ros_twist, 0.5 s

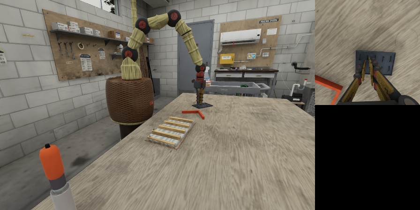R 539 233 801, 1 0 -100, 59 81 0, 11. Base. Camera 716 -967 1141, -41 86 -29, 91 42 -3

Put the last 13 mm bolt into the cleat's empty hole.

twist: {linear: {x: 0.000, y: 0.000, z: -0.012}, angular: {x: 0.00, y: 0.00, z: 0.00}}
gripper: {position: 0.011}
cmd_vel: {linear: {x: 0.000, y: 0.000}, angular: {z: 0.000}}
